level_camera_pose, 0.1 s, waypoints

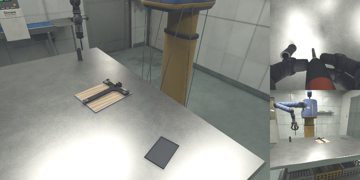R -441 431 1460, 1 100 -9, 24 -9 -97, 20, tips 0 -23 158, 15 18 160, -15 21 160. Base. Camera 669, 0 54 84, 100 0 0
R390608615501600491524491403020t500500500i500500500m500500500 B500500500

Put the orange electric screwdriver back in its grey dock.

R383607625501600492523492403005t500511495i500491495m500491495
